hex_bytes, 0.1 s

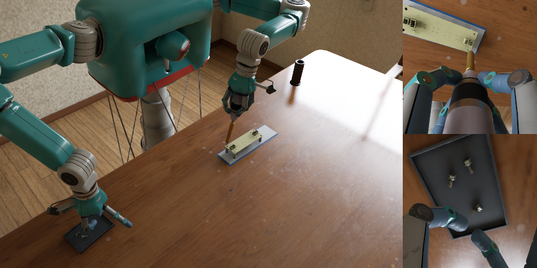R -281 790 516, 0 100 0, 23 0 97, 10, tips 0 -12 111, 96 0 109, 0 12 111, -96 0 109. L 110 645 817, -16 98 -14, 29 -9 -95, 27, tips 0 21 121, 20 0 122, 0 -19 122, -20 0 122. Base. Camera 816, 0 67 74, 100 -1 0

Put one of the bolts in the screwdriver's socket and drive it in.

800800800800800800EB880080080080080080080080080080080080080D801811800800800E76800800800800800800800800800800800800800800800
